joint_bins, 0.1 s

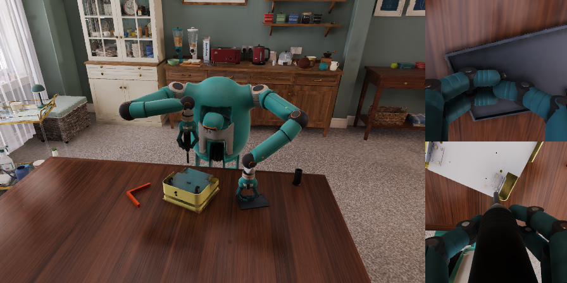R joints 78 56 -55 137 -85 100 3, 279 -133 234, -1 -2 -100, 8 -100 2, 21, tips 0 -19 146, 12 22 146, -12 17 146. L joints 84 52 -103 101 81 -56 -20, 417 182 10, 0 0 -100, -1 100 0, 0, tips 0 6 128, 12 -4 129, -12 -4 130. Torso joints 486. Base. Camera 1551 108 922, -89 -8 -46, -9 100 1

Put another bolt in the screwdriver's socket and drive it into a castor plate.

128 128 128 128 128 128 128 13 128 128 128 128 128 128 128 128 128 128 128 128 128 128 128 128 0 128 128 128 128 128 128 128 128 128 128 128 128 128
